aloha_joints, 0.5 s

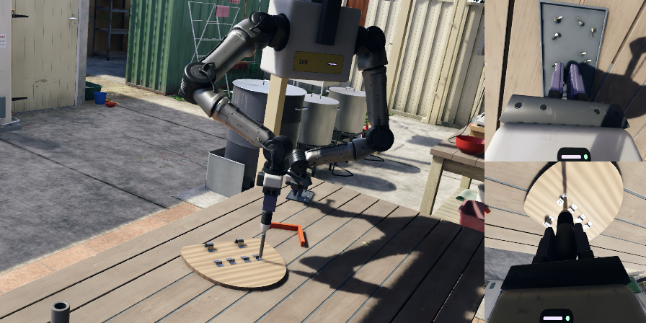R joints 50 52 -81 91 64 -68 -18, 477 -329 199, 1 0 -100, 87 -49 1, 31. L joints 20 13 -119 92 37 -83 62, -21 77 27, -31 33 -89, 73 69 0, 10. Torso joints 570. Base. Camera 1803 -1072 801, -86 41 -30, 39 91 13
[0.348, 0.230, -2.073, 1.604, 0.649, -1.447, 1.088, 0.11, 0.875, 0.902, -1.422, 1.592, 1.113, -1.186, -0.313, 0.33, 0.570, 0.000, 0.000, 0.000]

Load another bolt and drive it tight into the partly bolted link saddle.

[0.345, 0.229, -2.072, 1.590, 0.648, -1.438, 1.082, 0.09, 0.872, 0.899, -1.422, 1.585, 1.112, -1.183, -0.317, 0.00, 0.570, 0.000, 0.000, 0.000]
